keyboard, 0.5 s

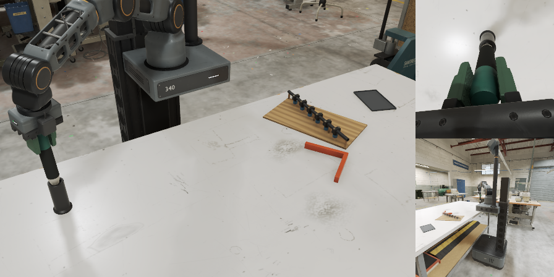R -389 523 751, -14 98 12, 62 -1 79, 30. Base. Camera 732, 0 57 82, 100 1 0

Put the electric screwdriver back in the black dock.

> f7 w1 x30
